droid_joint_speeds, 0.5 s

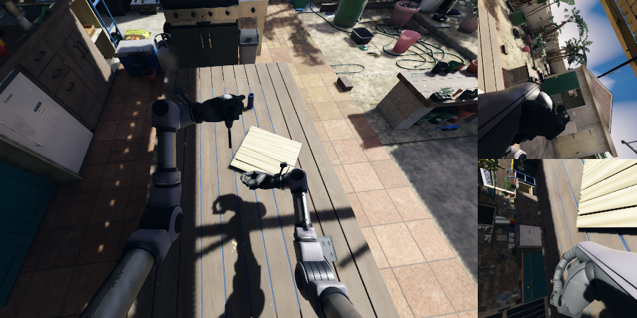R joints 18 -1 81 72 -87 49, 496 -11 917, -38 91 15, 66 39 -64, 0, tips 16 41 107, 21 52 109, 5 44 66, -12 41 58, -28 39 54. L joints 46 -2 76 93 -84 52, 600 -16 1229, -54 -78 32, -77 61 19, 0, tips 36 -61 104, 21 -36 70, 5 -35 70, -11 -31 64, -26 -32 58. Torso joints 561. Base. Head 0 60. Camera 226 0 1578, 50 0 -87, 0 -100 0

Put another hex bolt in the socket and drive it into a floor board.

[0.06, -0.02, -0.13, 0.07, 0.01, -0.05, 1.00, 0.000, 0.000, 0.000, 0.000, 0.000, 0.000, 0.000, 0.000, 0.000, 0.000, 0.000, 0.000, 0.000, 0.000, 0.000, 0.00, 0.00, 0.00, 0.00, 0.00, 0.00, 1.00, 0.000, 0.000, 0.000, 0.000, 0.000, 0.000, 0.000, 0.000, 0.000, 0.000, 0.000, 0.000, 0.000, 0.000, 0.000, 0.000, 0.000, 0.000, 0.000, 0.00, 0.00]
